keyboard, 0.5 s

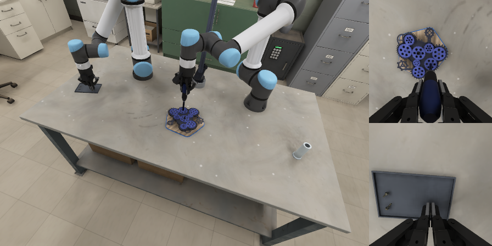R -557 767 959, 0 100 0, 100 0 9, 2. L 48 598 770, 0 100 0, -78 0 62, 30. Camera 796, 6 75 66, 100 -7 0

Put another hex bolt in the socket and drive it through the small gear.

R> d3 r15 s1 q1 l1 x2 L> x10
